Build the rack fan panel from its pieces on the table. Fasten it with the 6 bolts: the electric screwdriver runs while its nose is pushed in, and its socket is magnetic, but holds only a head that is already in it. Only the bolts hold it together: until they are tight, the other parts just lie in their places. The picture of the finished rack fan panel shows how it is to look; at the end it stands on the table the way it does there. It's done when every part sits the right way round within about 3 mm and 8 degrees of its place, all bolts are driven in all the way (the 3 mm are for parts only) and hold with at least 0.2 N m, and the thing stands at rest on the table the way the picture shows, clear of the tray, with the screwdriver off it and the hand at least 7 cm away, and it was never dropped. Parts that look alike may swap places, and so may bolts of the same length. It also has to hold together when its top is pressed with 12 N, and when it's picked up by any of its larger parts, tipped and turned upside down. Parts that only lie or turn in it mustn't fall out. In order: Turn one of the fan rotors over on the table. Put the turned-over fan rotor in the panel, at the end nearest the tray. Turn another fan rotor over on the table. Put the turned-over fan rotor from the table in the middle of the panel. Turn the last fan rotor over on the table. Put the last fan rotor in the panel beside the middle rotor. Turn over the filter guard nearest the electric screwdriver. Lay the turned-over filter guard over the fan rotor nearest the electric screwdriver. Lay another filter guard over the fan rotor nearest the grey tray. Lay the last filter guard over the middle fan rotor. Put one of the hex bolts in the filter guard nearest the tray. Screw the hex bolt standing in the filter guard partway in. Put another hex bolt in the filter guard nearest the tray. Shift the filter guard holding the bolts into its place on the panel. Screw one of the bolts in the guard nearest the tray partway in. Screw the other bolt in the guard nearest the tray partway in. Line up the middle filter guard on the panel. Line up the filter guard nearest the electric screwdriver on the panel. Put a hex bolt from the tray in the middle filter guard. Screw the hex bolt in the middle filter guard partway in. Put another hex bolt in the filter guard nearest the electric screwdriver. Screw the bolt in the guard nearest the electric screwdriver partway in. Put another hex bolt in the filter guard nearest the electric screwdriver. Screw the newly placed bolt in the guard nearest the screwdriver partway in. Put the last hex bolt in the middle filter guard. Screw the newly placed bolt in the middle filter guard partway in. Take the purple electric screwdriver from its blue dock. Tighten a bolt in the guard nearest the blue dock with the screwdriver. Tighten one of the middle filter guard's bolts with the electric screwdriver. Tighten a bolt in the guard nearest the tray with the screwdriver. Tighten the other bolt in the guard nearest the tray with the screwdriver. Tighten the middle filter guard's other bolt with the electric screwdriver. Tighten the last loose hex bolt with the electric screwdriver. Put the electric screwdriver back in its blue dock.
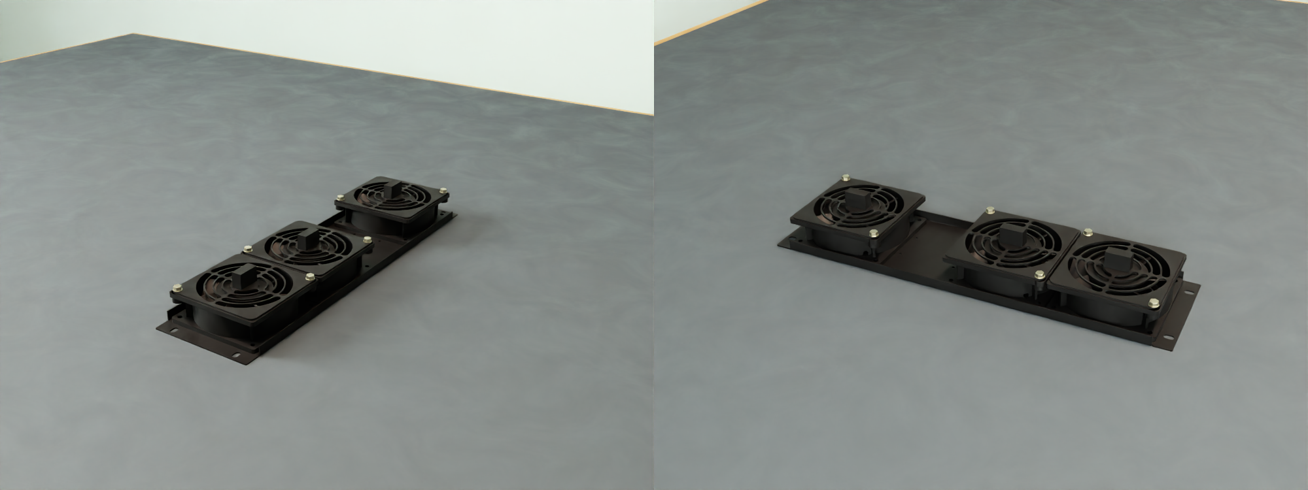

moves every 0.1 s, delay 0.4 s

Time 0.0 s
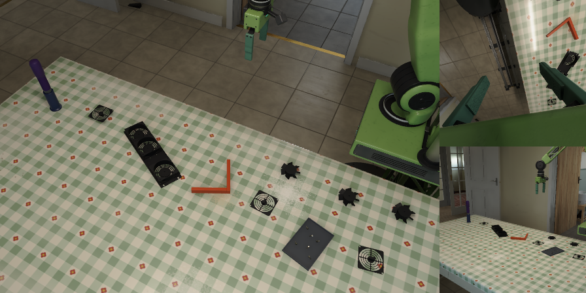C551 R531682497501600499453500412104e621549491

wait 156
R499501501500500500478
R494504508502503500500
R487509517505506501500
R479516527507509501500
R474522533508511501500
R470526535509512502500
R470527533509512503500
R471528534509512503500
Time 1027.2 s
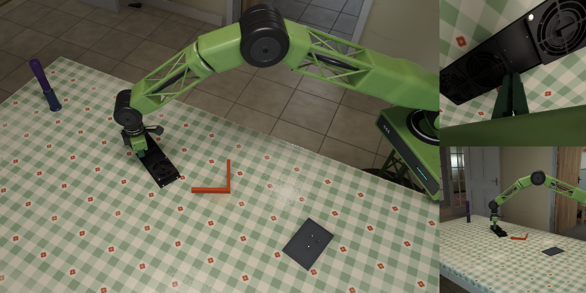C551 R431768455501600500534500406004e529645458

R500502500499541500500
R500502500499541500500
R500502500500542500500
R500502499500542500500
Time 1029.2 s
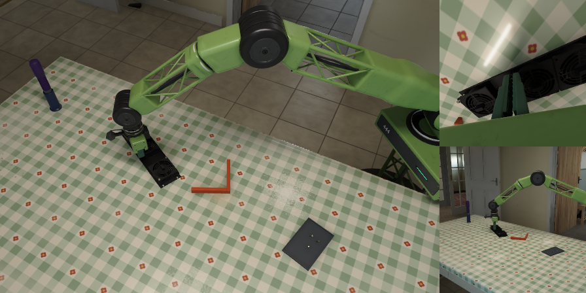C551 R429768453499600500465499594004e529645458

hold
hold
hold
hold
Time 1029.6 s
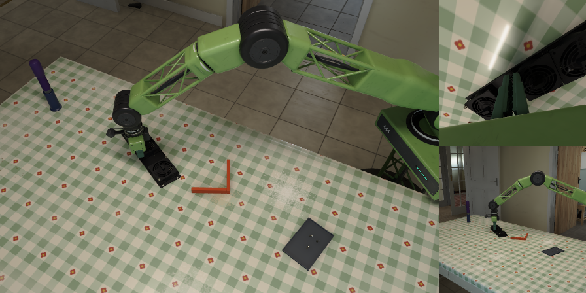C551 R429768453499600501475499597004e529645458

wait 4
R500501499
hold
hold
R500500499500499500514
R500500499500499500505
hold
hold
hold
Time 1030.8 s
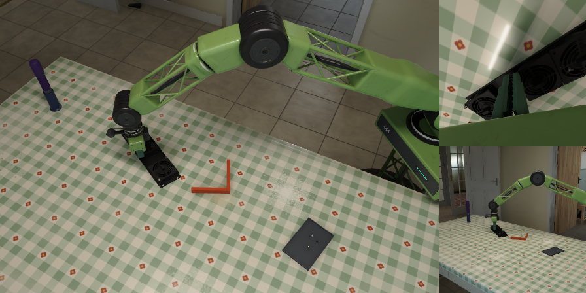C551 R429768453499600501475499597004e529645458

hold
hold
hold
hold
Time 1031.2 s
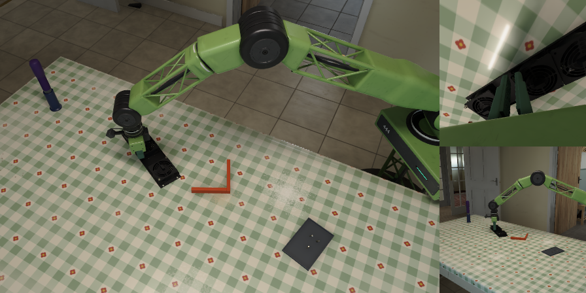C551 R429768452499600501474499597011e529645458

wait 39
R501498500
R501490500
R504482498499498500500
R513479492499493498500
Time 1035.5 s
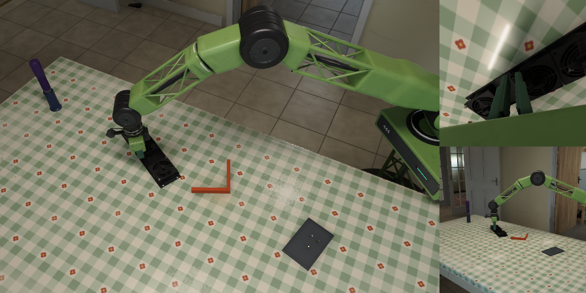C551 R429768452499600501474499597011e529645458

R523481486499487495500
R535486479498480492500
R543490477497476491520
R547491476496475491500
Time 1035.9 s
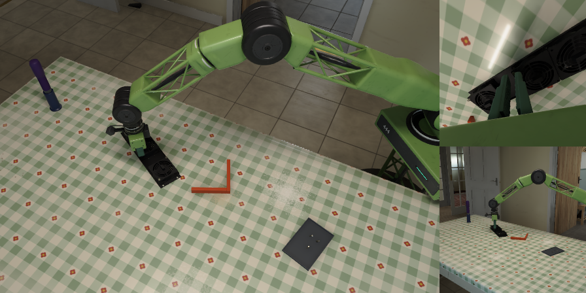C551 R431763452499600500472500596011e530642458

R547491476496475491500
R546492476495475491500
R546493476494475491500
R546496476493474490500
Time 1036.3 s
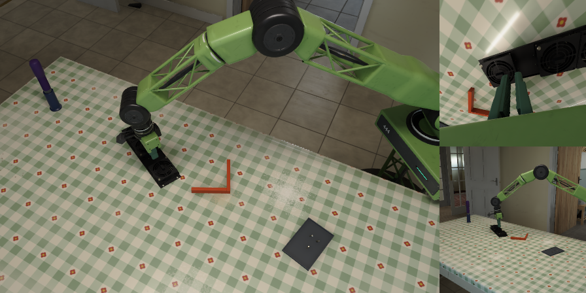C551 R446757443510599498445507583017e535633454

R546496477493475490500
R545497476492475491500
R545497475491475491500
R545498476491475490500
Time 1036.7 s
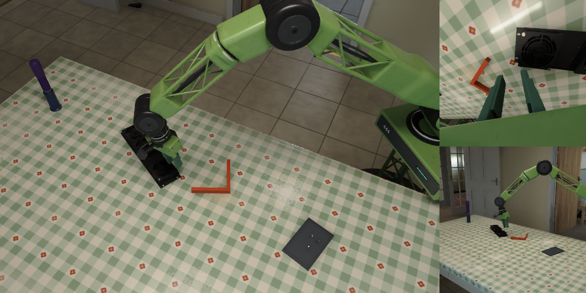C551 R466754432523597496420521556031e541623448

R546498477490475490500
R546499478489476490500
R546500478489476490500
R544500477488476490500
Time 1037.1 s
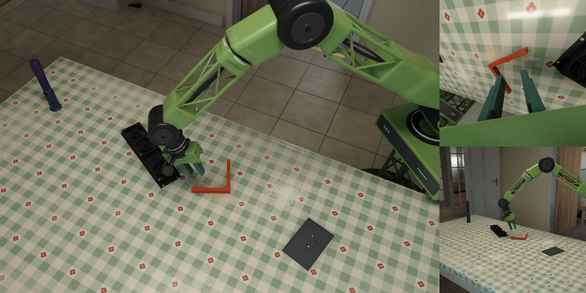C551 R483753423535594496410535525031e546618441

R545500476488476489500
R546502475487477489500
R548504474486477489500
R547505476486478489500
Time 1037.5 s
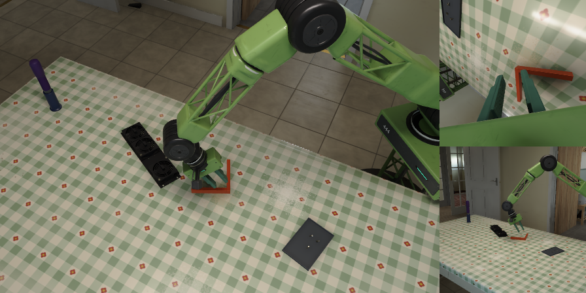C551 R503752413548587497413548486031e550615434

R546505476486478488500
R545505478485478488500
R544504479485479488500
R544504478485480487500
